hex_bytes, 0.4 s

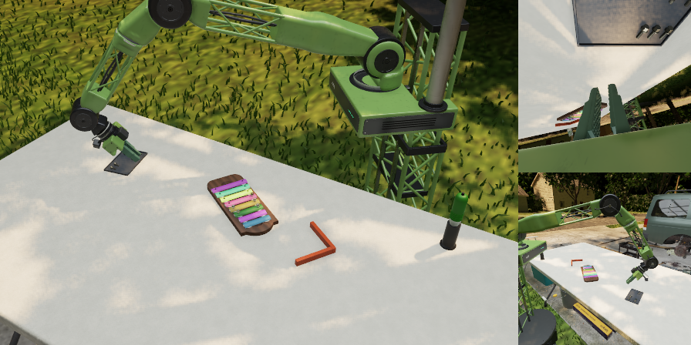R -407 1061 1531, 61 79 10, -6 -8 100, 14. Base. Camera 1123, 1 59 81, 100 -1 0

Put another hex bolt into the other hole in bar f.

9ED9156A0A7B694A3FDD5800800800
